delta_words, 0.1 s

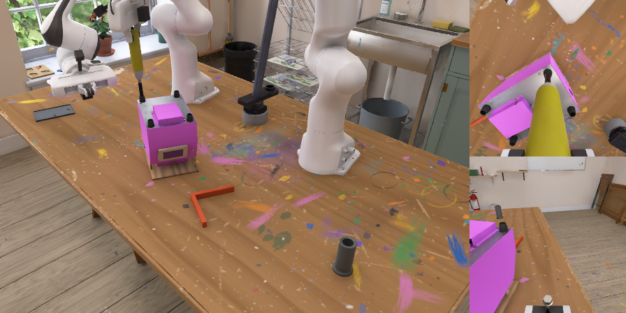R -449 505 1161, 51 15 -84, -85 0 -52, 2. L -298 338 1189, 1 100 0, 21 0 98, 34. Camera 735, 0 54 84, 100 0 0

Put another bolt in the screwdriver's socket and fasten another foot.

R right 20 down 8 near 35 tipaway 0 open 2 L left 1 up 18 near 1 tipaway 0 close 34
